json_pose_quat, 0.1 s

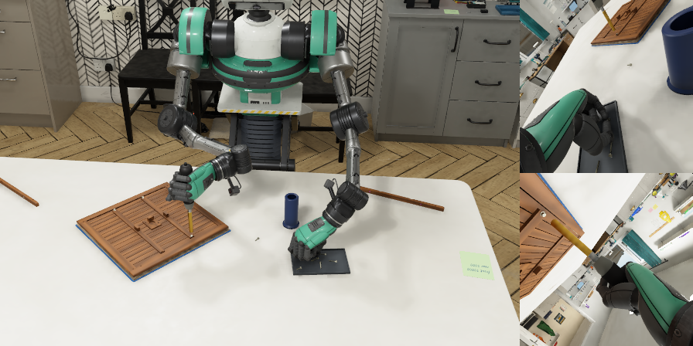R 605 -203 178, -2 -100 -4, 99 -1 -16, 0, tips 36 65 102, 20 37 69, 5 35 70, -9 30 67, -21 28 66. L 645 175 0, 1 -5 -100, -38 92 -5, 0, tips 18 -37 106, 19 -55 108, 6 -43 74, -10 -40 66, -22 -39 60. Base. Camera 1854 163 1027, -84 -8 -53, -9 100 0
{"right": {"position": [0.605, -0.203, 0.178], "rotation": [0.444, 0.473, 0.545, -0.532], "gripper": 0.000, "thumb": [0.036, 0.065, 0.102], "index": [0.020, 0.037, 0.069], "middle": [0.005, 0.035, 0.070], "ring": [-0.009, 0.030, 0.067], "little": [-0.021, 0.028, 0.066]}, "left": {"position": [0.645, 0.175, 0.000], "rotation": [0.002, -0.192, 0.981, -0.024], "gripper": 0.000, "thumb": [0.018, -0.037, 0.106], "index": [0.019, -0.055, 0.108], "middle": [0.006, -0.043, 0.074], "ring": [-0.010, -0.040, 0.066], "little": [-0.022, -0.039, 0.060]}, "base": [0.000, 0.000, 0.000]}

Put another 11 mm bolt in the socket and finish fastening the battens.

{"right": {"position": [0.605, -0.202, 0.178], "rotation": [0.442, 0.474, 0.546, -0.531], "thumb": [0.034, 0.070, 0.099], "index": [0.020, 0.043, 0.055], "middle": [0.005, 0.043, 0.056], "ring": [-0.010, 0.040, 0.051], "little": [-0.023, 0.040, 0.047]}, "left": {"position": [0.644, 0.175, -0.001], "rotation": [0.002, -0.193, 0.981, -0.024], "thumb": [0.018, -0.040, 0.107], "index": [0.019, -0.051, 0.108], "little": [-0.021, -0.039, 0.060]}}
